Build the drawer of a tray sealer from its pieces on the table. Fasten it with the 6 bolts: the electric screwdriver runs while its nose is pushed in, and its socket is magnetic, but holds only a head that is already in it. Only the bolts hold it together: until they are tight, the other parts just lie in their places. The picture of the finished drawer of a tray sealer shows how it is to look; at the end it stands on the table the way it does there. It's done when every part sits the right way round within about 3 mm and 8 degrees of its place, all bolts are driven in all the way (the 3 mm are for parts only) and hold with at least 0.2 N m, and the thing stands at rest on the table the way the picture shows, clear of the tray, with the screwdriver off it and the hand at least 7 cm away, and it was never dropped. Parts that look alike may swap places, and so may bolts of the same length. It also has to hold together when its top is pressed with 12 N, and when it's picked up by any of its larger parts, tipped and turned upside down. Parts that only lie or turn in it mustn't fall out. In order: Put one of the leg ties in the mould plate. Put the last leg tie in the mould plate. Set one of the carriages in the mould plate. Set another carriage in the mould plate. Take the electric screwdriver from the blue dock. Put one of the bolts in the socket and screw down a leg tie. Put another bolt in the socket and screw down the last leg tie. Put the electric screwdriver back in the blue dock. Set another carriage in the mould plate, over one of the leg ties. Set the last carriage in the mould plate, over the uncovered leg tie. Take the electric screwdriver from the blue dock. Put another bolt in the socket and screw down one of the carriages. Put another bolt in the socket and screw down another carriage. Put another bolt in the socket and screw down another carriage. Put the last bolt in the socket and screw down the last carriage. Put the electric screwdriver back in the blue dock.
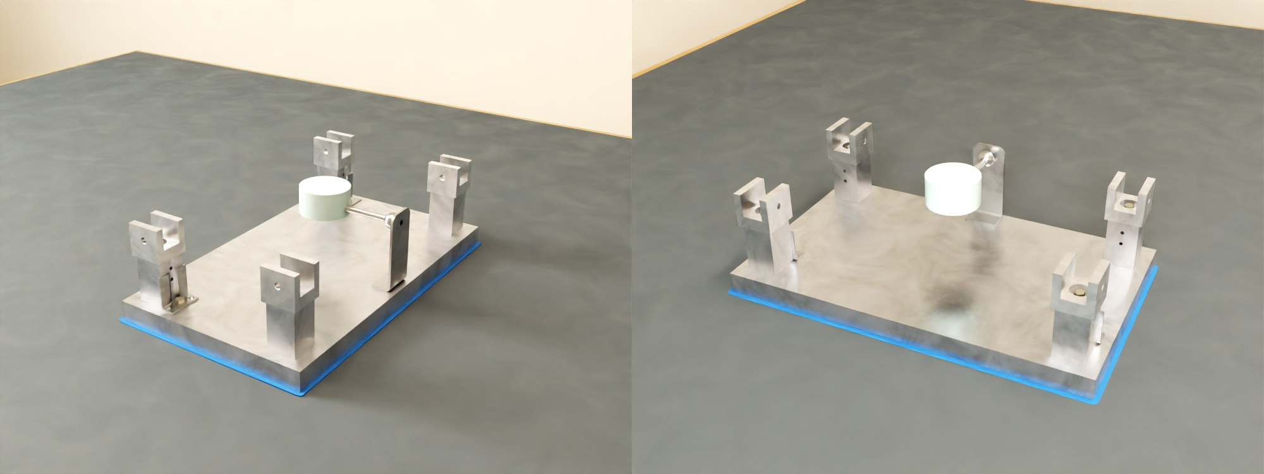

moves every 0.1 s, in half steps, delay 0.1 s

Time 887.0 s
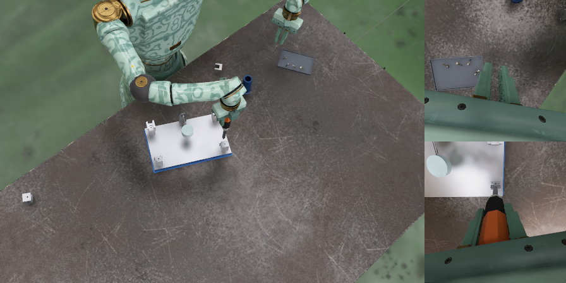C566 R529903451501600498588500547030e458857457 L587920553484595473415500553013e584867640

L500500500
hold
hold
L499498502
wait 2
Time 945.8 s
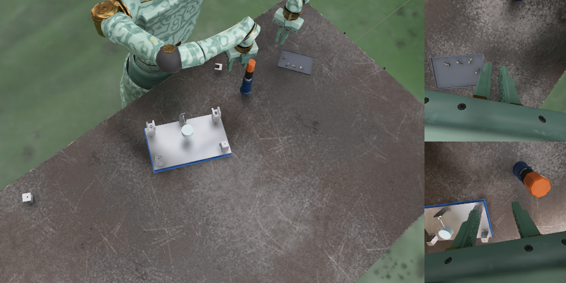C566 R536899505493600496595508531052e479840475 L587920553484595473415500553013e584868640

R406516438495524512500
R409514441494524513500
R406514444494524513503e432492460
R406514444494524513500
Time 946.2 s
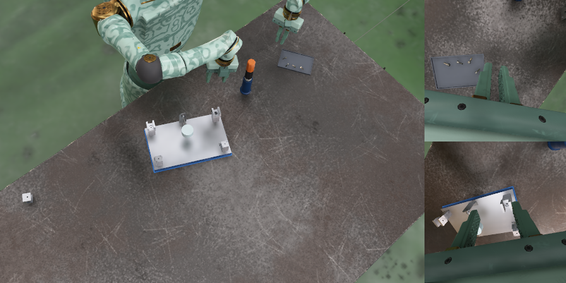C566 R516902492485599494598516514052e464838463 L587920553484595473415501553013e584868640

R406518444494524513496
R408518445492524512500
R408514445492522512497
R406516447490522512500
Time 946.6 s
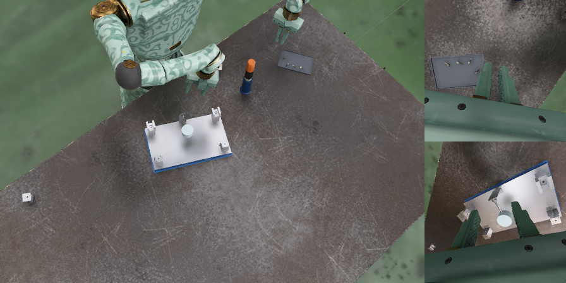C566 R497905481476597493597524496050e448836456 L587920553484595473415500553013e584867640

R404520450490524512500e431486489
R406520447490524512500
R407518442490522512500
R407520442490522512500
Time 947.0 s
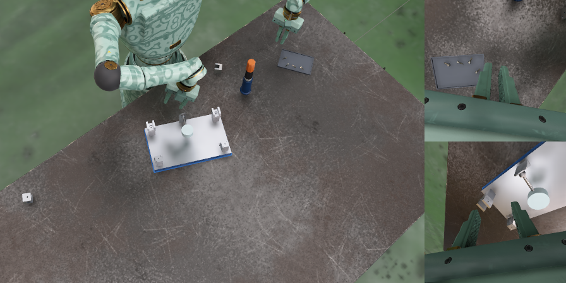C566 R477909470467594491593530478050e433833453 L587920553484595473415500553013e584866640

R410520445488522511500
R409518449487522510500e426516497
R407516449487522510500
R402518446488520511500
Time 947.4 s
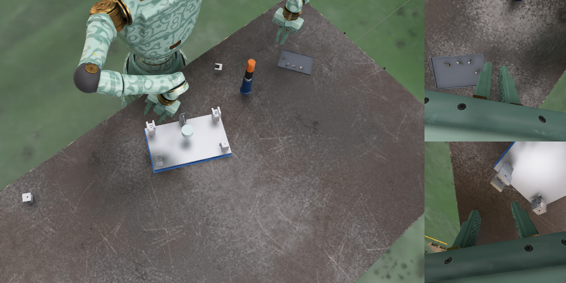C566 R455913457458590489584534458050e413837452 L587920553484595473415500553013e584867640

R402516443487520512503
R403518441485520511500
R407520442484520510497
R408522445484520510500e433538517
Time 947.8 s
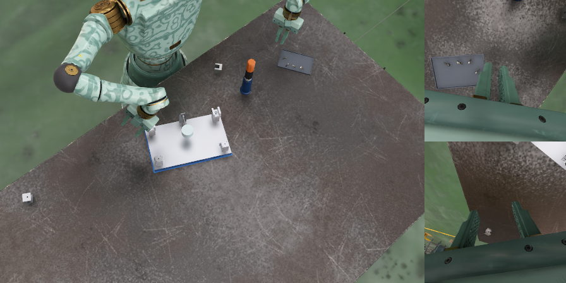C566 R438916446452587488576535445050e401839453 L587920553484595473415501553013e584866640

R409522446485520511500e433552520
R411522448485520511500
R410518445484520510500e445544524
R409518446482518509500 Le498494499
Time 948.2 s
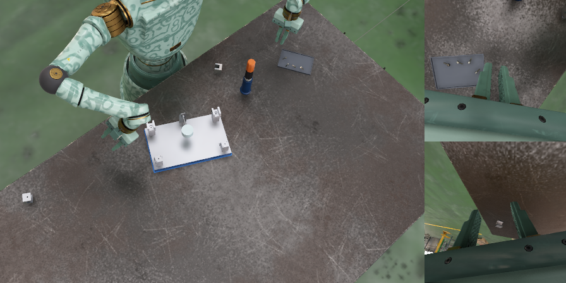C566 R419921435444582487564533431049e387849457 L587920553484595473415501553013e584868640

R406524447481518510500e455538525
R406522447481518510500 Le500496500
R408524448482518511500e468534522
R410516445481516510500
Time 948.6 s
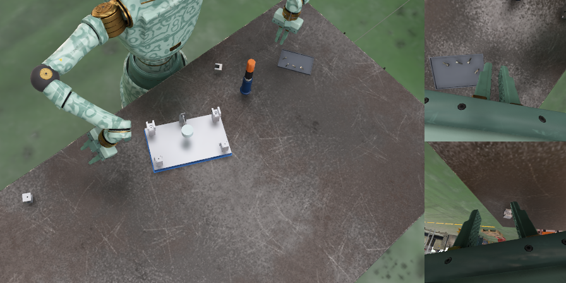C566 R400925423437576486552527419049e377856463 L587920553484595473415501553013e584868640

R406520447481516510500
R406518444481516507500
R405522445479516509500
R409522446479516509500
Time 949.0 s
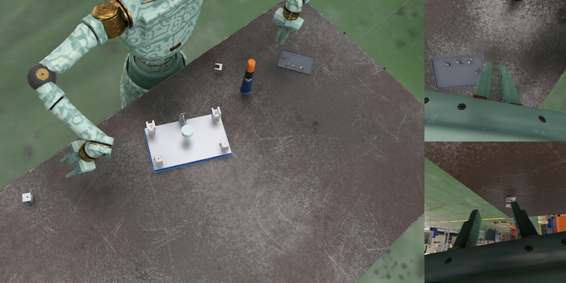C566 R381930412431571485539519410049e373859466 L587920553484595473415501553013e584868640

R416520447482514509500
R425520449482512509500
R431522454484510507500
R439520461485508505500
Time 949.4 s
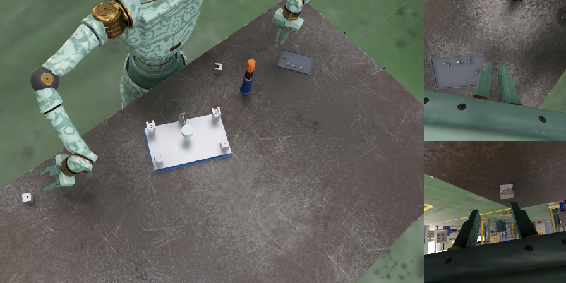C566 R364935401425564484528509404049e376861464 L587920553484595473415501553013e584868640

R445518466486506504500
R457522474489506504500e521520491
R469528481492504504500
R479530490
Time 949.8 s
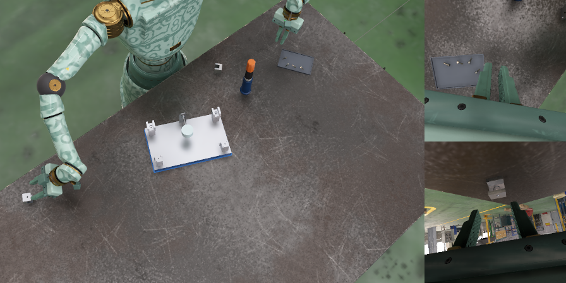C566 R354939395422561484522502402049e381864461 L587920553484595473415501553013e584868640

R491524495
R496516499
hold
R500500500
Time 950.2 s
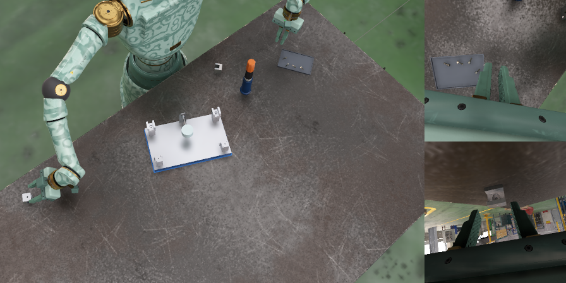C566 R352944394422560483522501402049e384867459 L587920553484595473415501553013e584867640

hold
hold
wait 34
R498502499
R495508496
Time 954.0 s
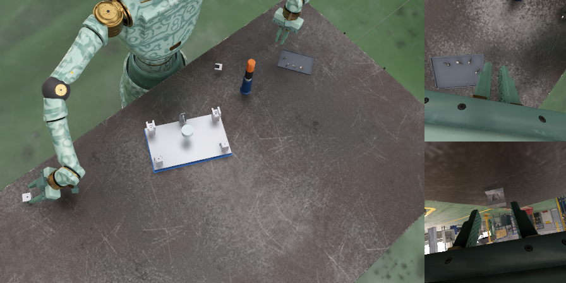C566 R352944394422560483522501402049e384867459 L587920553484595473415501553013e584867640

R488514492
R479520490
R477520493
R475518495
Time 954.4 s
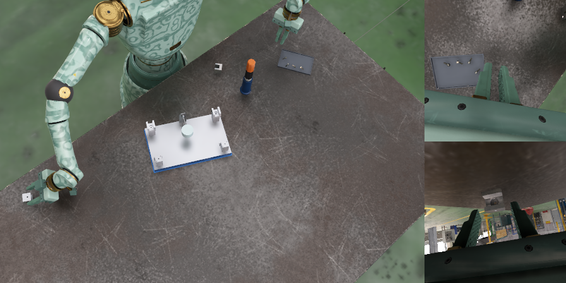C566 R349948392422560483522501402049e388871458 L587920553484595473415501553013e584867640

R480514496
R486510498
R490506499
R493504499
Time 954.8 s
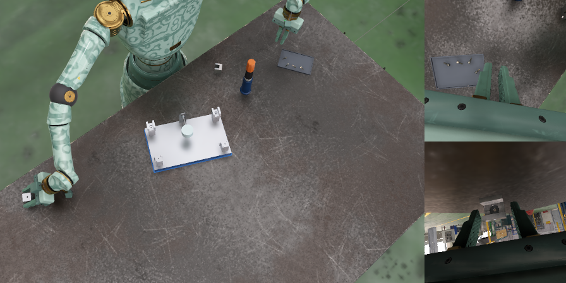C566 R345950391422560483522501402049e389873458 L587920553484595473415501553013e584867640

hold
hold
R499498502499502502460
R499498502499502502460
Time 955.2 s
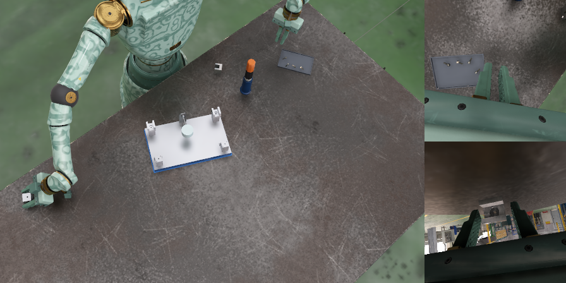C566 R344951391422560483522501402049e390874457 L587920553484595473415501553013e584867640

R499498502500500500460
R500498500500500500490
R500498500500500500490
R500498500500500500490
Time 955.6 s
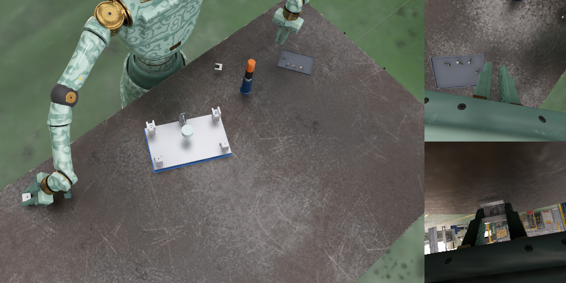C566 R344951391421560483521501402031e390874457 L587920553484595473415501553013e584867640

hold
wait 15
R500492500
R502484501500498500500
R513474506506494500500
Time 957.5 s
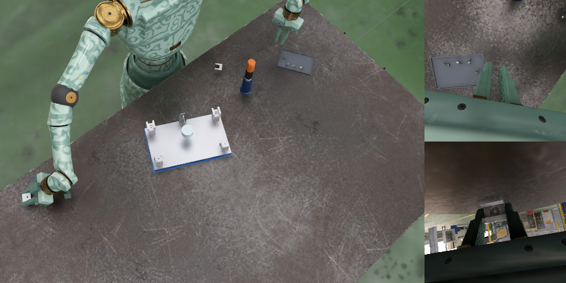C566 R344950391421560483521501402031e390874457 L587920553484595473415501553013e584867640

R527468512514488502500
R545470518526480504500
R564476520539470504500
R581480525550460506500
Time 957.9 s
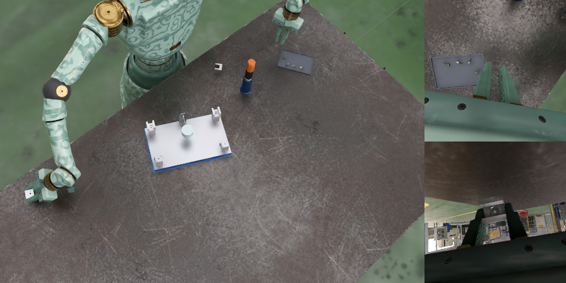C566 R350945393423561482530511405031e384868459 L587920553484595473415501553013e584867640

R592484531557454507500
R599488532560450506500
R600490530560450506500
R601492533559448508500
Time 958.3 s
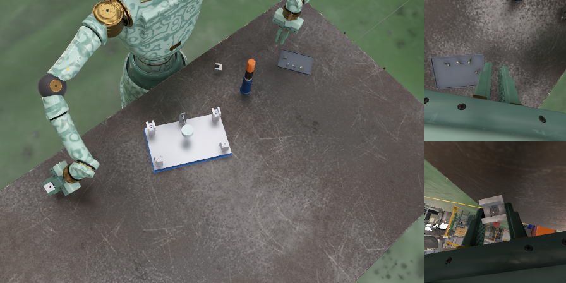C566 R368941399426565482557546431031e382864460 L587920553484595473415500553013e584867640

R602492534559446508500
R601490533557446507500e531492482
R598490530557446507500
R599490529557446507500
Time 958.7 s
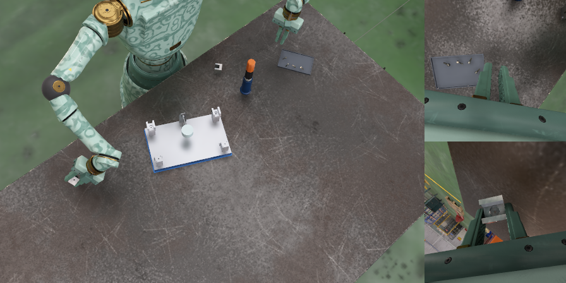C566 R392938405430569481571569489031e388862457 L587920553484595473415501553013e584867640

R602492531557444507500
R602492537557444507500
R604494541554444507500
R602492537553442506500
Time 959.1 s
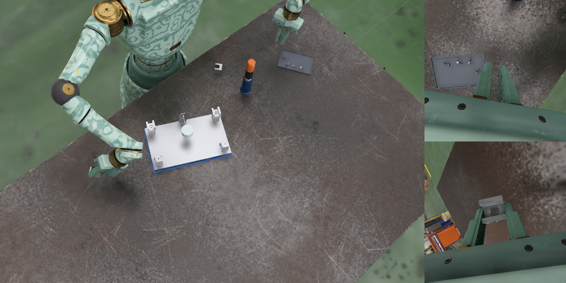C566 R411937411433572482563567539031e395862454 L587920553484595473415500553013e584867640

R602490531553442506500
R600492530552442507500
R602492531552440507500
R601494533550440506500
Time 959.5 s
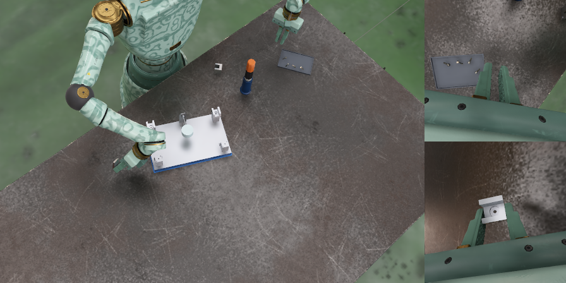C566 R433936417437576483533546583031e407862450 L587920553484595473415501553013e584867640

R596492532547442506500
R588492530541446504500
R577492526534454503500
R554494520526468504500
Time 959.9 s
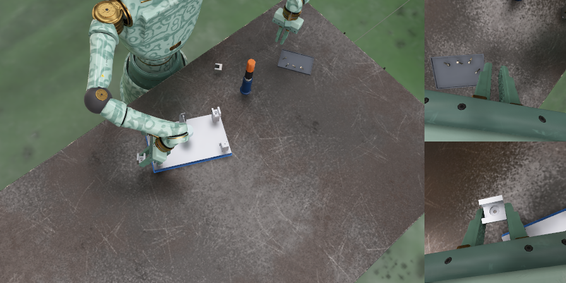C566 R454935424441579484491513599031e422864449 L587920553484595473415501553013e584867640

R534494513516480503500
R516496506507490501500
hold
hold
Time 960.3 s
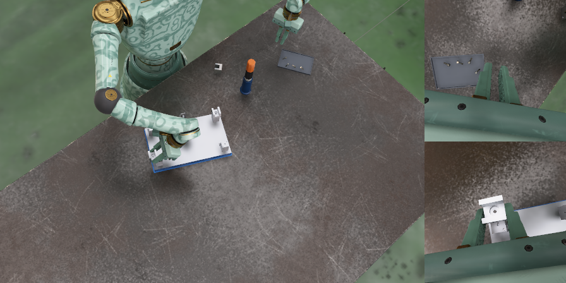C566 R463934427442580484474500597031e428864449 L587920553484595473415501553013e584867640

hold
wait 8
R504500501
R510502503
R517508504501500498500
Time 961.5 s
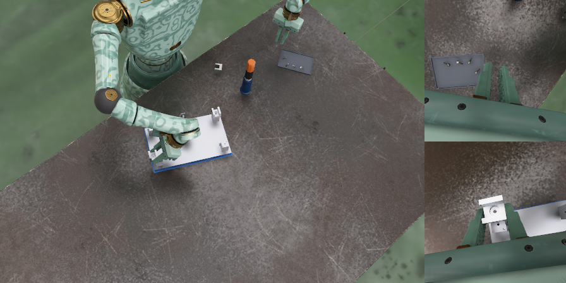C566 R463934427442580484474500597031e429865449 L587920553484595473415501553013e584867640

R522514505
R517516504501498498500
R512512502
R504510501
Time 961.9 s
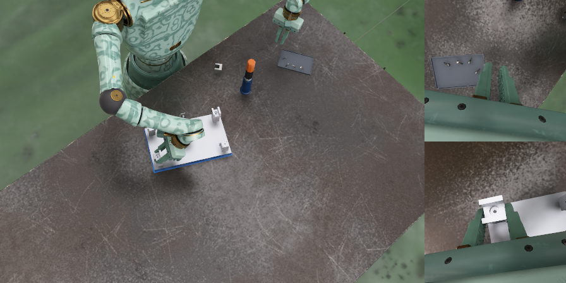C566 R467937427442580485474499596031e433867449 L587920553484595473415500553013e584867640

R500510503
R499508502
R500504500
R499504502
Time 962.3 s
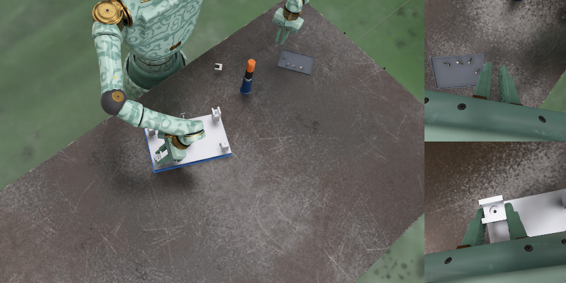C566 R468939427443580485473499596031e433868450 L587920553484595473415501553013e584867640

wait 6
R500504500
hold
hold
hold
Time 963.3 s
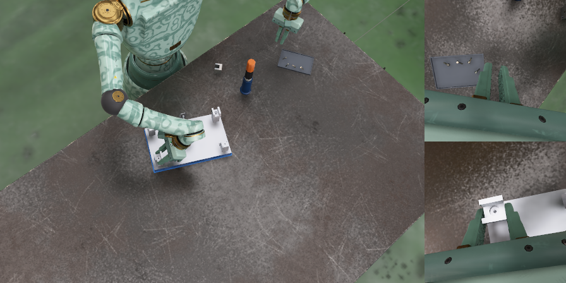C566 R468939427442580485473499596031e433868450 L587920553484595473415501553013e584867640

hold
R499502502
R499502502500500500515
R499502502500500500510
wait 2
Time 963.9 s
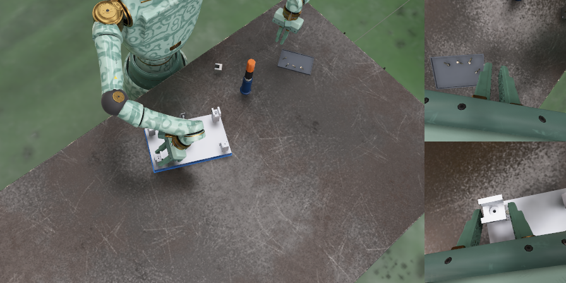C566 R468940428442580484473500596041e433868450 L587920553484595473415500553013e584867640

hold
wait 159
R500498500 L499500502500500500505
R502492501 L493500499501504498500
R505484504 L485502496501508496505
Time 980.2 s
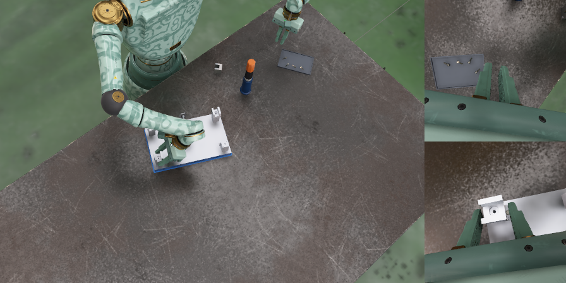C566 R468940428442580485473499596041e433868450 L587920553484595473415501553015e584867640

R510472503 L470510493501518493500
R516458503 L450518491501528490508
R522450508503500497500 L432522484503536487500
R525448516505498494504 L422526478506542484507
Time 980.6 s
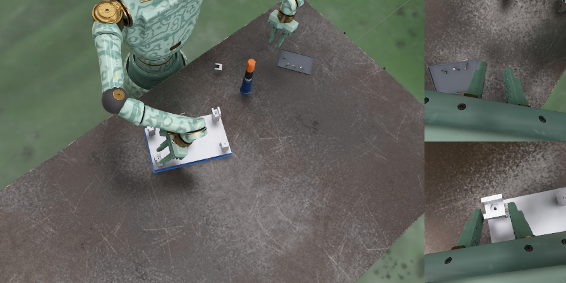C566 R470934428443580484473500596041e435865450 L581923552486596476423504563028e585869638

R526452528506496490500 L414528474506548484500
R524460539509496484500 L411528475506550484507
R527462552511494478500 L406526478506552484500
R531460563514492475500 L405524479507552485505
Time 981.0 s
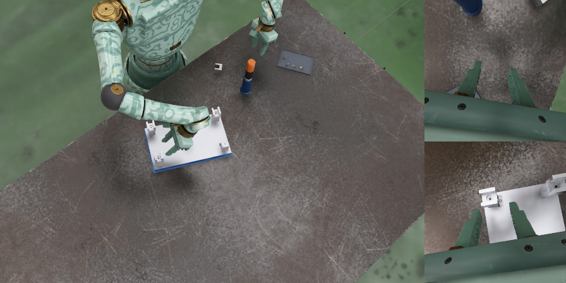C566 R476924434450585487471497596045e434858449 L563929546490598484449509586042e588877625

R534452571516490469500 L406526481508550488500
R537446574517488465504 L408528479509550489500
R539442578517486462500 L415530483509548489500
R545442580517486459500 L426534485509542492500
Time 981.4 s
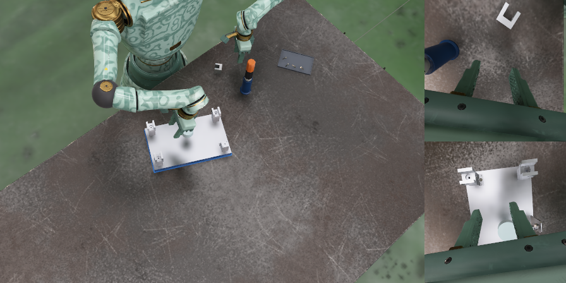C566 R484913450474596494461495592045e426852448 L541936541497600494490506599047e588885599

R548440586517486459500 L444536489507532495500e486508427
R548438588515484458503 L461534493505522497504e489498448
R547438587512484458500 L478526495501512498500
R544438587512486458500 L491518498
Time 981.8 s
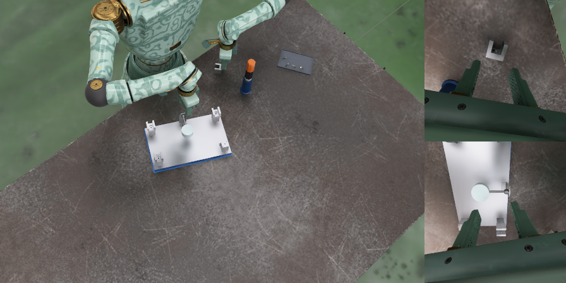C566 R493902466501600502451499587048e423852448 L530943539500600499511501599050e585886588

R539442581512486461500e498512499 L498510499500502500497
R534448571510488464500 L500502500500500500500
R529456561509490468500 L500500500
R527458555506490471500
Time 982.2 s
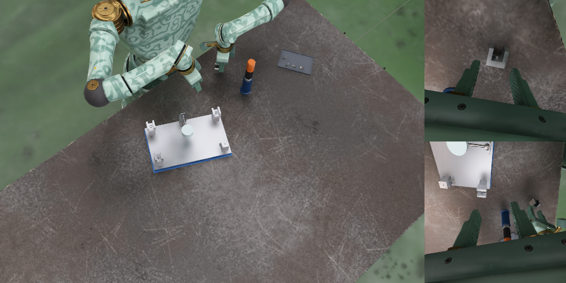C566 R502889483528596510443508582048e422853448 L529945539500600499513501599048e585887586

R525462550505492473500
R525462548504492474500
R522468539504494480500
R515478529503496484500
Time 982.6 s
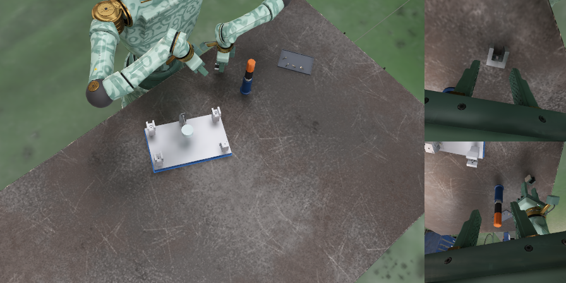C566 R507881494545588515441517579048e424853448 L529945539500600499513501599048e585887586

R509488518
R504494508501498496500
hold
hold
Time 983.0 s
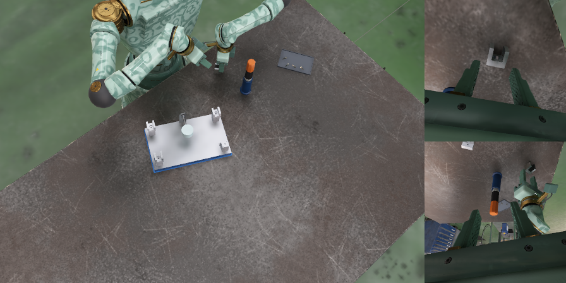C566 R510878498551584518440520578048e426853448 L529945539500600499513501599048e585887586

hold
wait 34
L500502500
L501508498e500496500
L501518498
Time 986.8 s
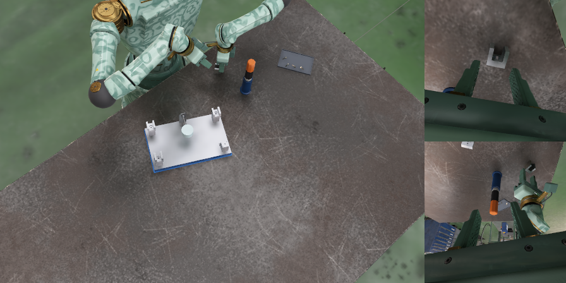C566 R510878498552584518440520578048e426854448 L529946539500600499513501599048e585887586

L500528500e501496498
L500530503
L502526501
L500520500
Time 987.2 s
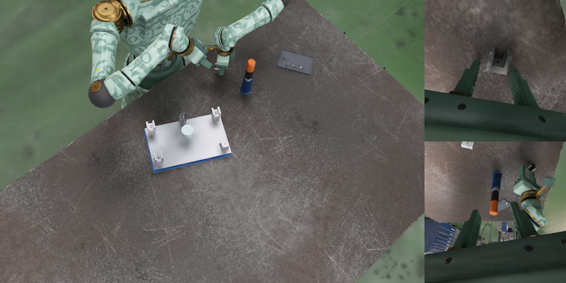C566 R510878498551584518440520578048e426854448 L530952539500600499513501599048e585887586

L498514499
L497508500
L499506502
hold
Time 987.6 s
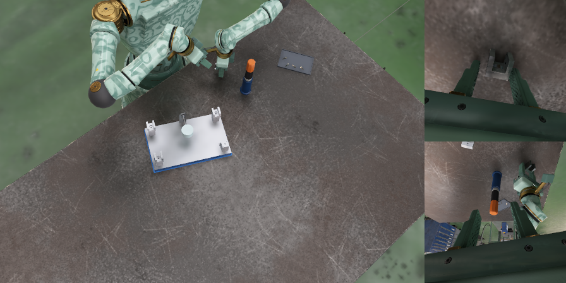C566 R510878498552584518440520578048e426853448 L530954539500600499513501599048e584889586

hold
L499498502500500500460
L499498502500500500460
L500500500500500500460
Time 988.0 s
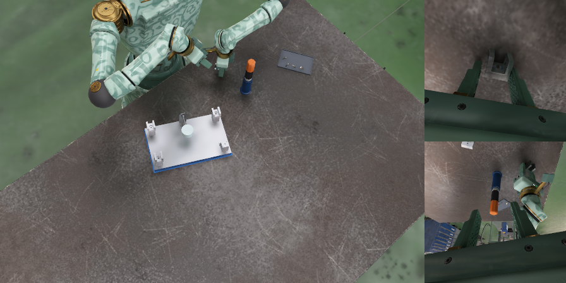C566 R510878498552584518440520578048e426853448 L530955539500600499513501599030e584889587

L500500500500500500490
L500500500500500500490
L500500500500500500490
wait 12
R500500500 L500498500
R504508501 L500492500
R507520504 L500480500
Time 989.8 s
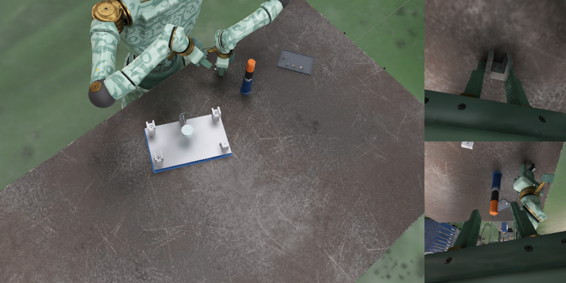C566 R510878498552584518440520578048e426854448 L530955539500600499513501599031e584889587

R513528506 L497466495496496505500
R516530506 L493452484491490511500
R516528506 L486436467485484521500
R512522505 L481422452477478530500
